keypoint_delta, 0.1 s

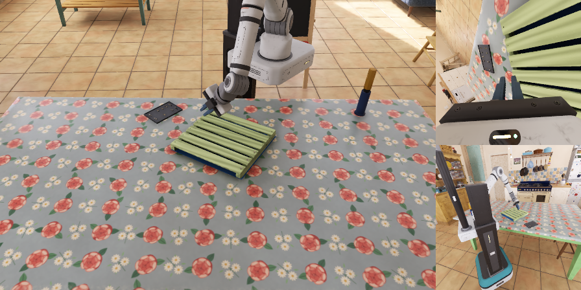R -52 788 1158, -51 76 39, 56 64 -53, 12. Base. Camera 1672, 0 64 77, 100 0 0

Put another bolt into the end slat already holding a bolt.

R466506523493493502501494517 B500500500
